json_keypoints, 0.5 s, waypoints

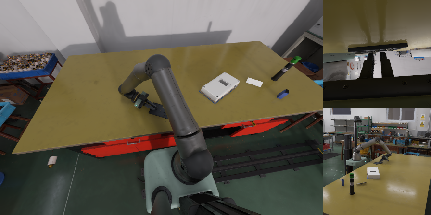R 418 125 25, -45 -78 -44, 86 -51 0, 13. Base. Camera 2 139 642, 55 -9 -83, -16 -99 0
{"arm": {"points": [472.8, 218.4, 77.4, 404.3, 133.6, 24.6, 432.5, 117.1, 24.6]}, "base": [0.0, 0.0, 0.000]}

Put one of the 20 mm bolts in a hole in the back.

{"arm": {"points": [474.0, 219.9, 67.0, 405.5, 135.1, 14.2, 433.7, 118.6, 14.3]}, "base": [0.0, -0.2, 0.000]}
